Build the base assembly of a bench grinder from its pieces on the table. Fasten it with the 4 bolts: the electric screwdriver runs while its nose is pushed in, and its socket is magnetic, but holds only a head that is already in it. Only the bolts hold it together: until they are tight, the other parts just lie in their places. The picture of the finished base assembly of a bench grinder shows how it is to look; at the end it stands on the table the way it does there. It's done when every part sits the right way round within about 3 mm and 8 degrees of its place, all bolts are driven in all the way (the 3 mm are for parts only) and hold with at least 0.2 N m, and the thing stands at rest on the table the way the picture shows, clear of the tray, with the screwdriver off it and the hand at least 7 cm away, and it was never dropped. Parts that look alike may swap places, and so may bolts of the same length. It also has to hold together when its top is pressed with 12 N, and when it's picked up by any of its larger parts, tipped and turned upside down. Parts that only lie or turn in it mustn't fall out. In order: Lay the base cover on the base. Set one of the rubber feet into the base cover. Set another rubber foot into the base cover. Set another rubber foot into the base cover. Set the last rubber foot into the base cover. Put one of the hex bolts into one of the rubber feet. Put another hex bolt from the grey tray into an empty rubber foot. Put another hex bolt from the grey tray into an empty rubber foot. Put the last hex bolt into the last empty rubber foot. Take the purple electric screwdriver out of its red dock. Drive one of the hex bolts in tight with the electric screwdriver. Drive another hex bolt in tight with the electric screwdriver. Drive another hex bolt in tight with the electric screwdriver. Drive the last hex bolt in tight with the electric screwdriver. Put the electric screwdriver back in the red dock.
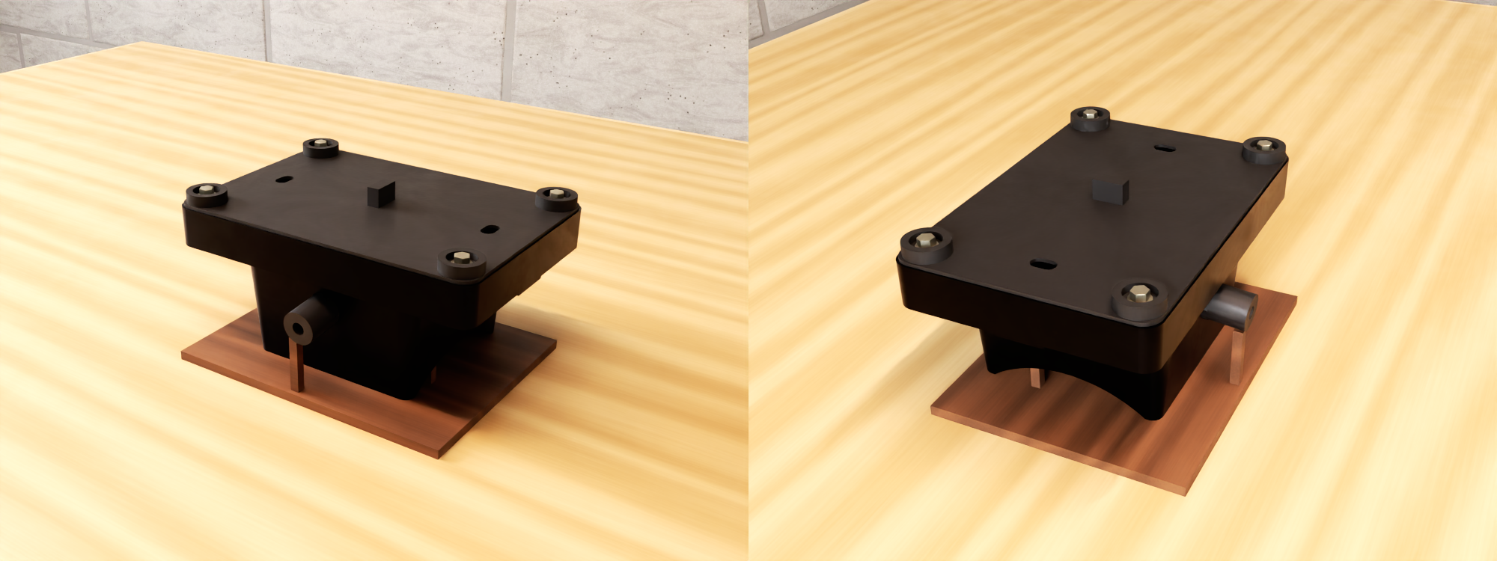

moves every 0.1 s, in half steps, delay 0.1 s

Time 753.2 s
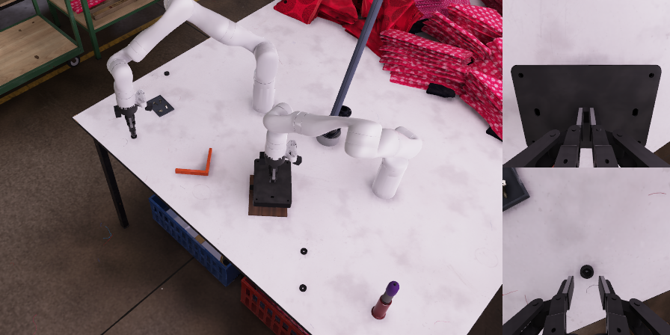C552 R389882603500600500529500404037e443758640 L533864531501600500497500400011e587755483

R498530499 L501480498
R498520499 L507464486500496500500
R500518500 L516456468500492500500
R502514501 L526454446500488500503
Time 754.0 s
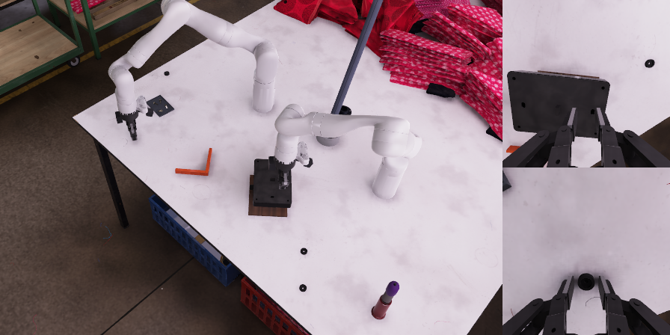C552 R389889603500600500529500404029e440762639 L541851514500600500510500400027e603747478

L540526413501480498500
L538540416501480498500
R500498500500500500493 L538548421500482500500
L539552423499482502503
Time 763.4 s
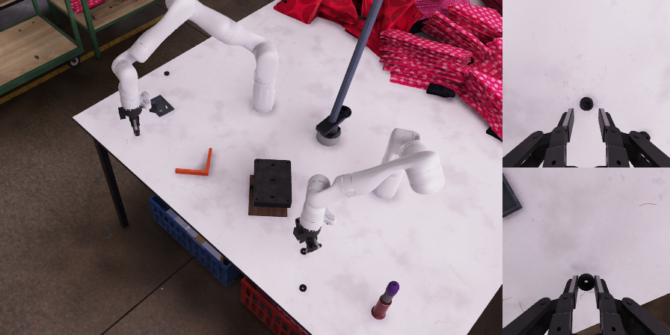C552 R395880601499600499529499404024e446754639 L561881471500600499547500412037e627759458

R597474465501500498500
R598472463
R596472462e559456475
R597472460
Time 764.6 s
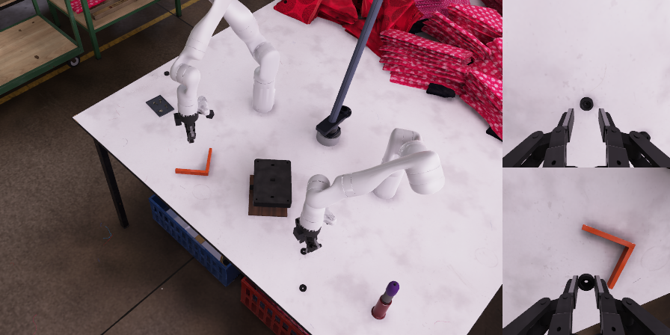C552 R454863577499600499529500404024e481730629 L561881471500600499547500412037e626760458

R599480461
R599482461
R599484461
R599486461
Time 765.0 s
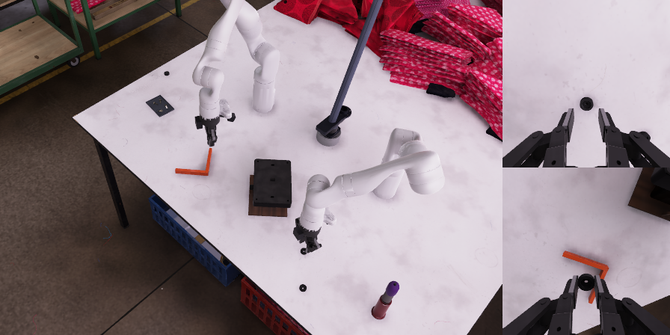C552 R475859569499600500529500404024e491726626 L561881471500600499547500412037e626759458

R601488460
R601492460
R600492459
R596494462e538502467
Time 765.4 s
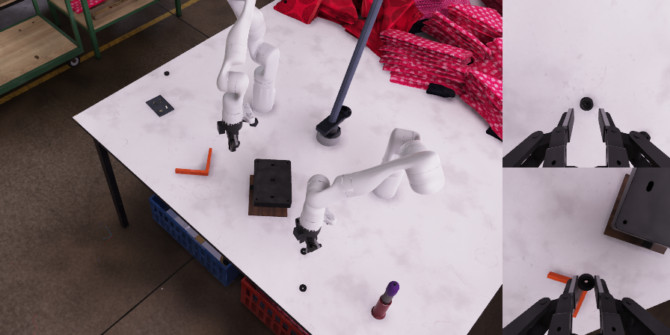C552 R496856561499600499529500404024e499725621 L561881471500600499547500412037e626759458

R593498465
R578504471
R546514482
R520522492
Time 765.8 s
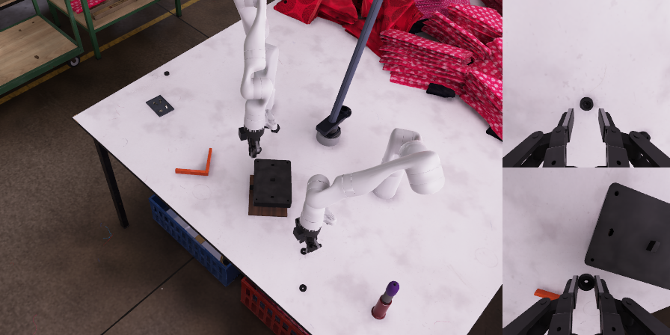C552 R515856554499600500529500404024e506726614 L561881471500600499547500412037e626759458

hold
hold
R500498500
hold
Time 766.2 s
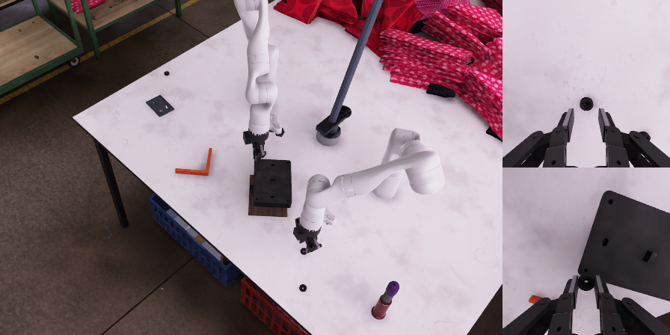C552 R517859553500600499529499404024e506727612 L561881471500600499547500412037e626759458

hold
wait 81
R500502500
R504510502
R509520504
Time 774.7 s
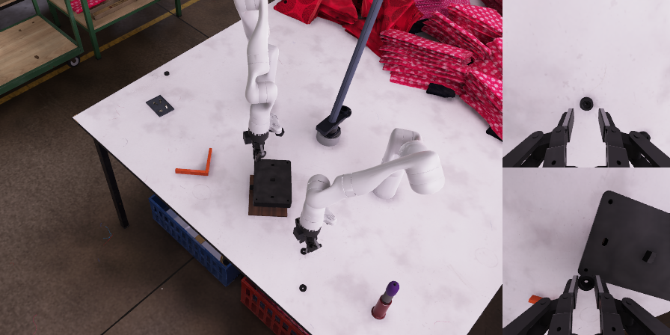C552 R517859553500600499529499404024e506727612 L561881471500600499547500412037e626759458

R509522504
R506518501
R502514501
R500510500
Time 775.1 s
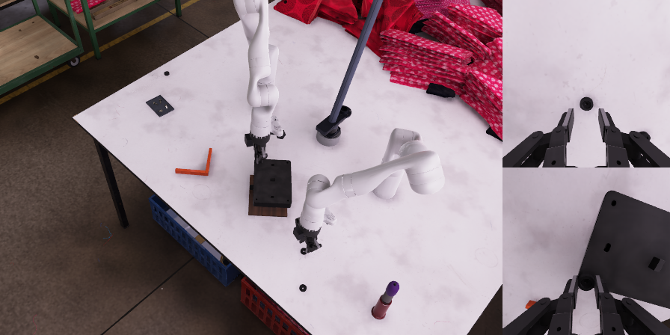C552 R519863553500600499529500404024e506729609 L561881471500600499547500412037e626759458

R498506499
R500506500
hold
hold
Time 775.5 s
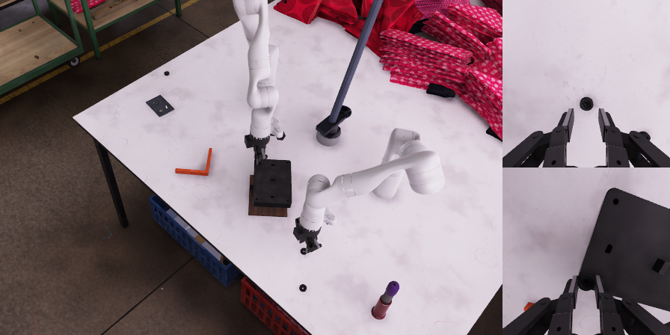C552 R519864553500600499529499404024e506729608 L561881471500600499547500412037e626759458

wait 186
R500502500500500500515
R500502500500500500513 L500510500
L500522500
R500490500 L500530500
R496474503 L500528500
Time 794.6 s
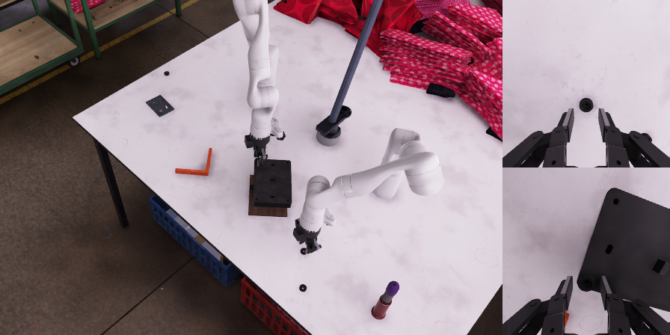C552 R519865553500600499529499404039e506729608 L561883470500600499547499412037e626761457

R482464514500506500500 L500524500
R461466534500514500500 L500518500
R441472554500522500500 L499510502
R427478563500526500500 L500506500500500500483
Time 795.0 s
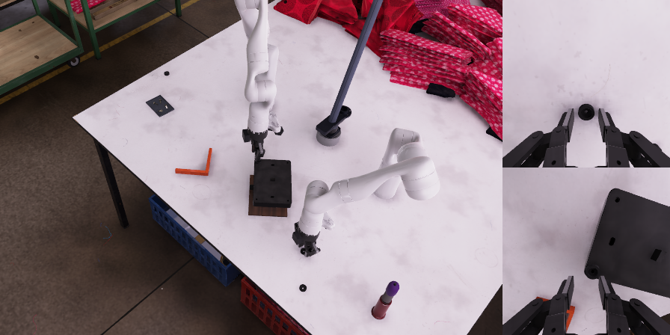C552 R515859557499600499524500403037e506726615 L561888470500600499547500412037e624763456

R422484569503528499500
R422484569501528498500
R422484569500528500500
R421484571500528500500
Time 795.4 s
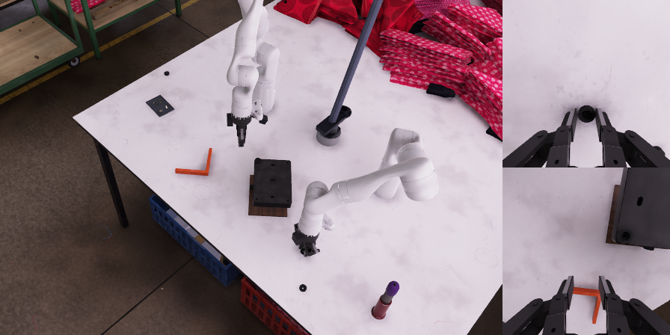C552 R499854571500600500505500400037e505722628 L561889470500600500547500412024e623764456

R423486572502528501500
R426490575502528501500 L500500500500500500493
R429494577500528500500
R430496580500530500500 L500500500500500500504
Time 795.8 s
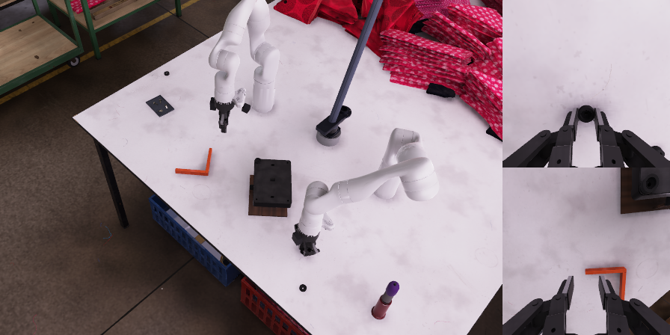C552 R484852585499600500485499401037e507719639 L561889470500600500547500412024e623764456

R433500579500530500500
R435504580502528501500
R436506582502528501500
R439506584502528501500
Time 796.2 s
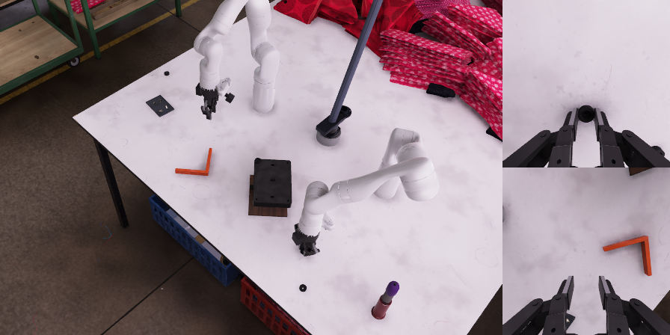C552 R470852602500600499465499406037e508718646 L561889470500600500547500412024e623764455

R442512587500530500500
R445516587500530500500
R447520590502528501500
R449520591502528501500
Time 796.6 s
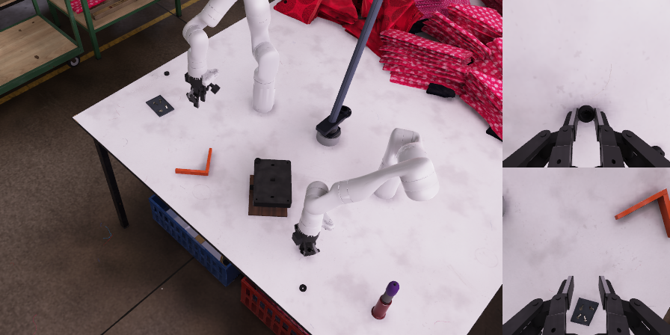C552 R457854620500600499446499416037e505718648 L561889470500600500547500412024e623764456

R451522592502528501500
R450522589500528500500
R454522591500528500500
R452522590502528501500e457512510
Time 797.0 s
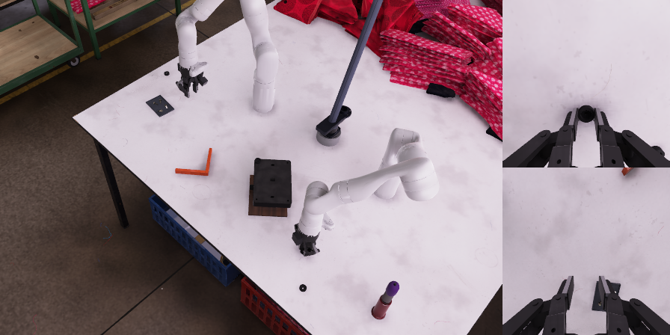C552 R447858639500600500430500429037e498720651 L561889470500600500547500412024e623764456

R454522591502528501500
R452522590502528501500
R454522591500528500500
R452524590499528502500
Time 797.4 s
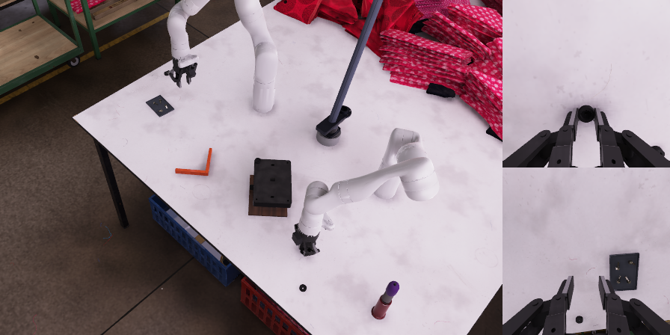C552 R438863658500600500417500444037e488723654 L561889470500600500547500412024e623764456

R453524593499528502500
R454522591502528501500
R454522591502528501500
R453522588500528500500e447534532
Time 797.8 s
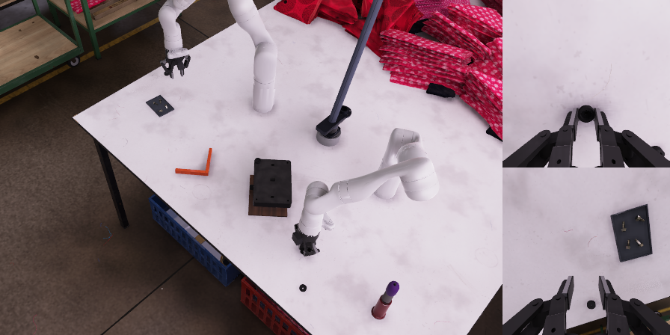C552 R428868677500600500407500462037e477728662 L561889470500600500547500412024e623764455

R451522592500528500500
R450522589500526500500
R457528579502526501500
R465536563501526503500
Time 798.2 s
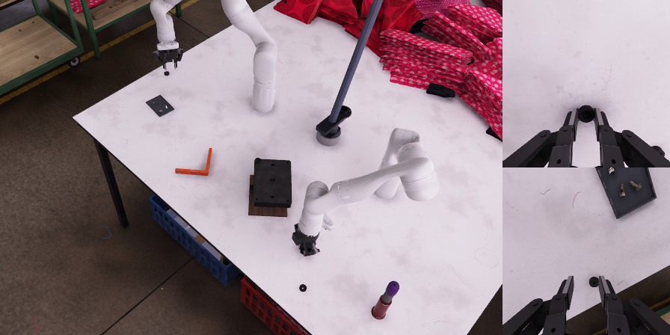C552 R418872696500600500402500481037e465736669 L561889470500600500547500412024e623764456

R478540541501520503500
R488536521500514500500
R496522503500506500500
hold
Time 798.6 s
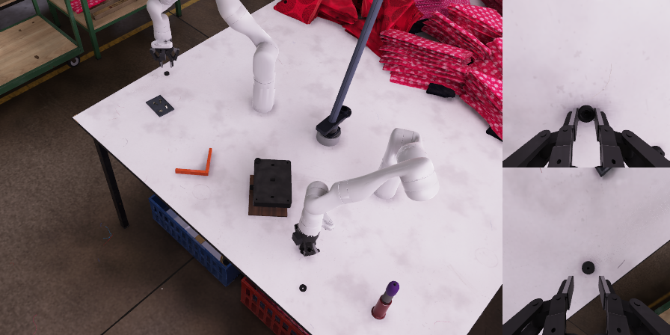C552 R413880705500600500400500496037e458743675 L561889470500600500547500412024e623764456

R501500498
hold
hold
hold
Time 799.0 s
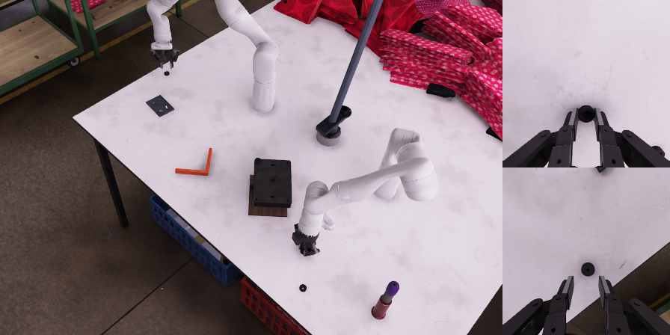C552 R413881705500600500400500497037e457744675 L561889470500600500547500412024e623764456

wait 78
L500488500
L499470502
L494448513
L488434530
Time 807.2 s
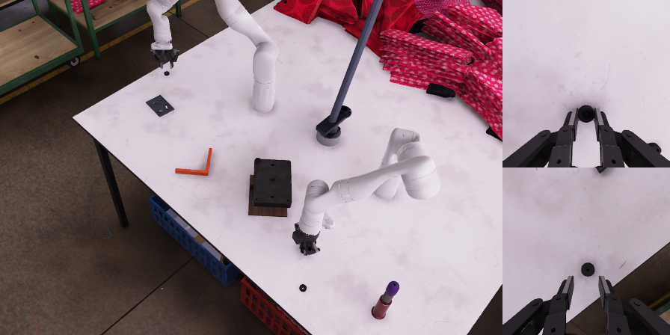C552 R413881705500600500400500497037e457744675 L561886470500600499547500412024e624762456

L477426547e493460532
L469428563
L467430573
L464430574
